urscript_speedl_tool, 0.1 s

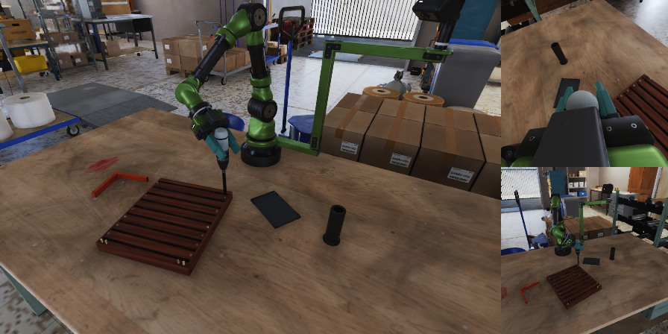R -58 372 652, 57 57 -58, -71 0 -70, 41. Camera 586, 0 54 84, 100 -1 0

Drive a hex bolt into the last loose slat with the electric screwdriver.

speedl(in_tool([-0.013, 0.006, 0.008, 0.00, 0.00, 0.00]), a=5)
rq_move(169)
